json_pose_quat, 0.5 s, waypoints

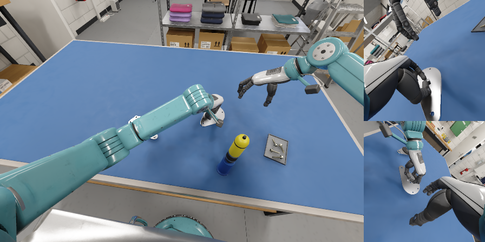R 597 -192 907, 1 0 -100, 34 94 0, 80, tips 16 1 126, 21 95 126, 4 97 125. L 571 -56 817, 11 -6 -99, -87 47 -12, 0, tips 17 -37 106, 19 -55 109, 7 -45 62. Base. Head 9 53. Camera 163 12 1298, 59 10 -80, 16 -99 0
{"right": {"position": [0.597, -0.192, 0.907], "rotation": [0.003, 0.171, 0.985, 0.000], "gripper": 0.080, "thumb": [0.016, 0.001, 0.126], "index": [0.021, 0.095, 0.126], "middle": [0.004, 0.097, 0.125]}, "left": {"position": [0.571, -0.056, 0.817], "rotation": [0.032, -0.513, 0.856, -0.052], "gripper": 0.000, "thumb": [0.017, -0.037, 0.106], "index": [0.019, -0.055, 0.109], "middle": [0.007, -0.045, 0.062]}, "base": [0.000, 0.000, 0.000], "head": [0.160, 0.931]}

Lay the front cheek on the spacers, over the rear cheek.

{"right": {"position": [0.597, -0.192, 0.908], "gripper": 0.081, "thumb": [0.015, 0.001, 0.126]}, "left": {"position": [0.538, 0.052, 0.821], "rotation": [0.048, -0.738, 0.672, -0.040], "thumb": [0.019, -0.044, 0.102], "index": [0.021, -0.048, 0.104]}}
